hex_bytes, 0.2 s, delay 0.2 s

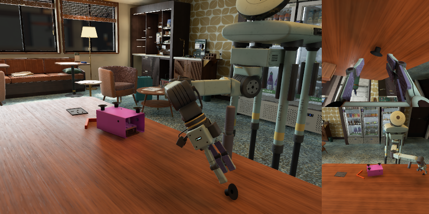R 185 342 648, 51 83 -23, 41 0 91, 59. Base. Camera 419, 1 24 97, 100 -2 0

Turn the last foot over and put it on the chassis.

7817FD80982AA7D8C4839800800800
